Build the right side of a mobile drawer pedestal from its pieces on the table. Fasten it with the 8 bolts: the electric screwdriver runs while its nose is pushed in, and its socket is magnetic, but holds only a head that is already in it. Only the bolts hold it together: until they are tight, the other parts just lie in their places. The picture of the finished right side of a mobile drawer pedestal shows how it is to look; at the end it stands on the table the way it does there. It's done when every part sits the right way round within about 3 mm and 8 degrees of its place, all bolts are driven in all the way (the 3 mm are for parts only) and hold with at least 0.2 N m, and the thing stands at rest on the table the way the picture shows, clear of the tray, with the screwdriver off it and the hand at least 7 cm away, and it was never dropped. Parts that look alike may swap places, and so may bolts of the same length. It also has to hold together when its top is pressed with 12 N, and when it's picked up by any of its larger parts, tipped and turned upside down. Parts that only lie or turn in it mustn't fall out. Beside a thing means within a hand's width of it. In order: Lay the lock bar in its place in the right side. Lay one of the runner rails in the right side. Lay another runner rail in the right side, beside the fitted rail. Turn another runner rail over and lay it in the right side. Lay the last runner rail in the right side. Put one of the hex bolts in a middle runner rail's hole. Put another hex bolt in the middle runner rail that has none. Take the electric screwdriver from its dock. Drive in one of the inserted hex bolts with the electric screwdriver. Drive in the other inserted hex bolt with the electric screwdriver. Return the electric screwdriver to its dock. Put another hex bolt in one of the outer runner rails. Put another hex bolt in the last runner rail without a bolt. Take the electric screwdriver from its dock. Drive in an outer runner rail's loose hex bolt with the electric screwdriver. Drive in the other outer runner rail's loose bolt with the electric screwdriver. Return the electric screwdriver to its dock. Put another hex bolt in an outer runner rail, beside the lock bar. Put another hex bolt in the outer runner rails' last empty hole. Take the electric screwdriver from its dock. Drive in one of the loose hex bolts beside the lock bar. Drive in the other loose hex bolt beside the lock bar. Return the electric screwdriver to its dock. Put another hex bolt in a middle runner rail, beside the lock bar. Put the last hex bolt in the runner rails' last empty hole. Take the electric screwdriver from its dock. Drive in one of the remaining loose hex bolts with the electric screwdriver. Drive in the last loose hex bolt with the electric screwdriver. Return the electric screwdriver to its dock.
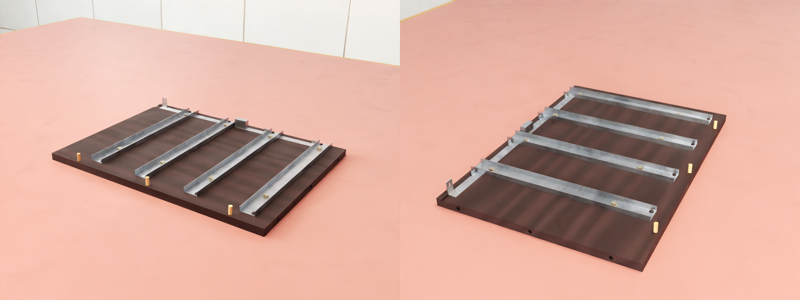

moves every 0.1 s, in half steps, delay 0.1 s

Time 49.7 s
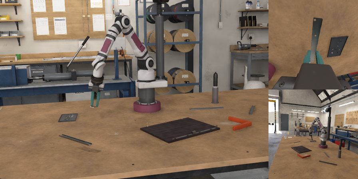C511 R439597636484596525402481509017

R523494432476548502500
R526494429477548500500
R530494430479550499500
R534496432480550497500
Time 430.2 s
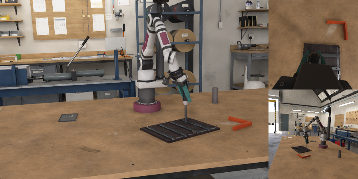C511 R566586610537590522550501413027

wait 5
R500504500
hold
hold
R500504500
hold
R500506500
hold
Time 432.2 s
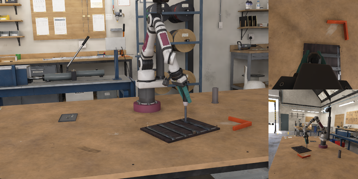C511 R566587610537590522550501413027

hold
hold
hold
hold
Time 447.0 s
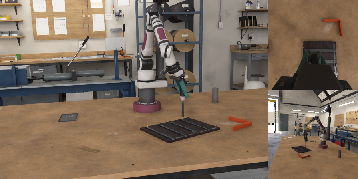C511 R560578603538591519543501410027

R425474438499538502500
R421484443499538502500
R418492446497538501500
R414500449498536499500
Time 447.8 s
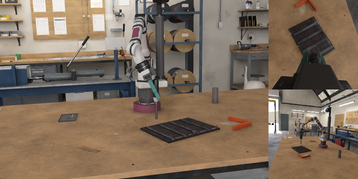C511 R525576580543590497490501401027

R479526492499508502500
R494516498
hold
hold
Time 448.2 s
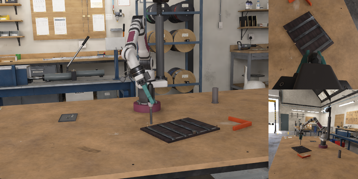C511 R520580578543590494484501401027

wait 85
R500500500
R500504500500498500500
R500510500500496500500
R500514500
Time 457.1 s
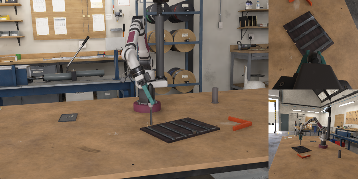C511 R521582578543590494486501401027

R500514500500498500500
R498512499500496500500
R499508497500496500500
R500504500
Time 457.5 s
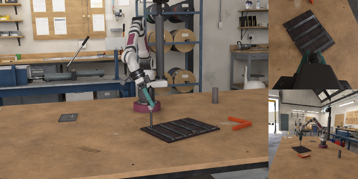C511 R520584578543590495488501401027

R500502500500498500500
R500502500
hold
hold
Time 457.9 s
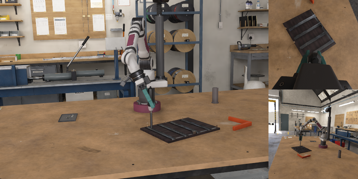C511 R521585578543590496489501401027

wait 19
R500502500
hold
R500502500
R500504500
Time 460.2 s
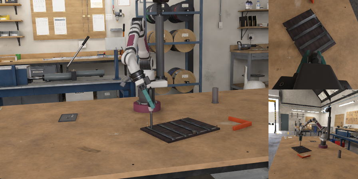C511 R521586578543590496489501401027

R500504500
hold
R499504502
hold
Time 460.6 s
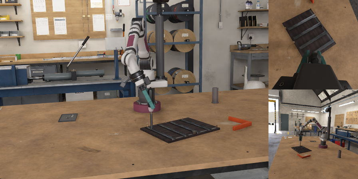C511 R521586578544590496489501401027

R500504500
R500506500
hold
hold
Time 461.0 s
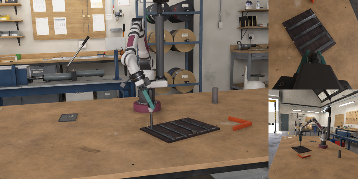C511 R521586578544590496489501401027

hold
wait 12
R503504497505500504500
R506504489512500507500
R510508485519500511500
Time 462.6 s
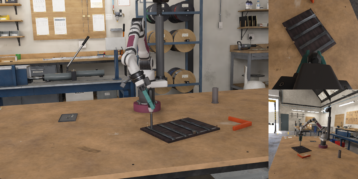C511 R521586578543590497489502401027

R513510481523500513500
R511510481521500512500
R511508483516502508500
R508508490509502503500
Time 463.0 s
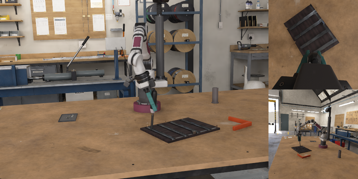C511 R523588574534593512489517402027

R504506495504500501500
R503504499
hold
R502502501
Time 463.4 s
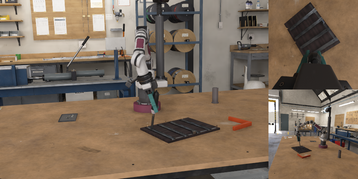C511 R524588573531594517488521403027

hold
R499500504495500496500
R496498511488500491500
R491496518481500489500
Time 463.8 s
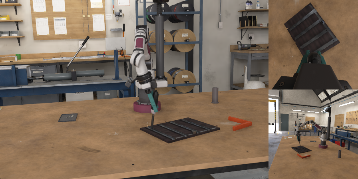C511 R523588573533593514488519403027

R490496522478500485500
R490498522479500488500
R491498518485500490500
R494500511491498495500
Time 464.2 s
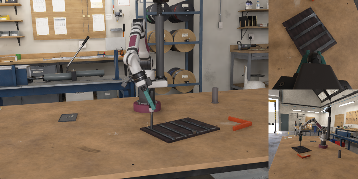C511 R521586578543590497488502401027

R498502506
R499502502500500500500
hold
hold
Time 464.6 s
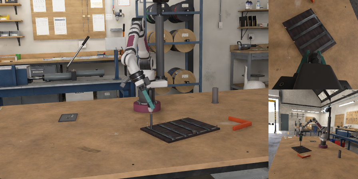C511 R520586578543590496489501401027

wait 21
R500504500
hold
hold
hold
R500504500
R500506500
hold
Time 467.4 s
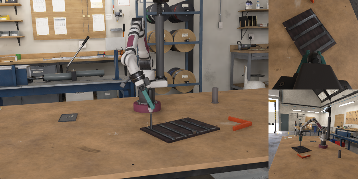C511 R520587578544590496489501401027

R500506500
hold
hold
hold
